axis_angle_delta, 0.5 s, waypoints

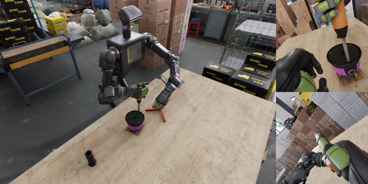R 409 -230 317, 0 100 -3, 100 0 -3, 0, tips 68 94 79, 22 51 84, 5 49 84, -12 47 83, -30 56 84. L 480 -216 152, -25 -34 -90, -28 92 -27, 2, tips 17 -35 106, 18 -59 108, 7 -43 74, -10 -40 66, -21 -39 59. Base. Camera 893 -816 884, -52 56 -64, 74 68 -1

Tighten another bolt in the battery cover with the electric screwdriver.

right position: 0.0 -0.1 -1.6; rotation: -0.14 0.99 0.05 0.3; thumb: -0.3 0.1 0.1; index: 0.0 -0.1 -0.3; middle: 0.0 0.0 -0.3; ring: 0.0 0.0 -0.2; little: 0.0 0.0 0.0
left position: -0.1 0.0 0.0; gripper: 0.2; thumb: 0.0 -0.1 0.0; index: 0.0 0.0 0.0; middle: 0.0 0.0 0.0; ring: 0.0 0.0 0.0; little: 0.0 0.0 0.0
base: 0.0 0.0 0.0
